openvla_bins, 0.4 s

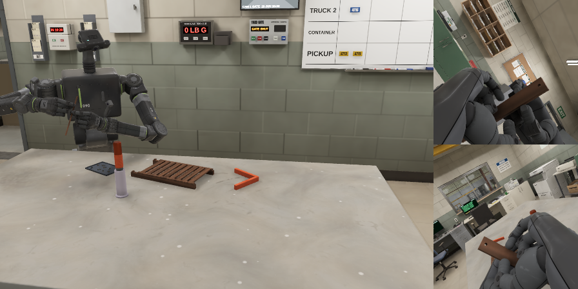R -597 -162 1581, 89 13 43, 43 3 -90, 7, tips 17 31 106, 18 63 107, 6 45 63, -10 43 56, -22 42 51. L -619 -136 1571, -86 -20 -47, -47 -5 88, 19, tips 17 -23 106, 17 -71 108, 6 -43 74, -10 -40 66, -21 -39 60. Base. Camera 618, -1 -95 -31

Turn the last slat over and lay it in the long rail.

128 128 128 128 128 128 0 128 128 128 128 128 128 128 128 128 128 128 128 128 128 128 127 126 127 119 135 134 50 128 128 128 128 128 128 128 128 128 128 128 128 128 128 128 128 128 128
